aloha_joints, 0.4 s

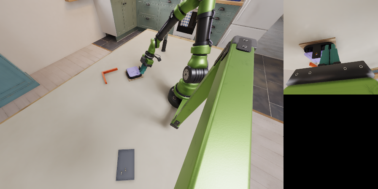R joints 54 25 36 129 14 32 -106, 340 -41 803, 22 36 -91, -84 54 2, 7. Camera 21 439 1297, 33 -49 -81, -83 -56 0
[0.945, 0.443, 0.624, 2.251, 0.243, 0.558, -1.852, 0.07]

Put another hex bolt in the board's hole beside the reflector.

[0.943, 0.445, 0.623, 2.251, 0.243, 0.554, -1.850, 0.13]
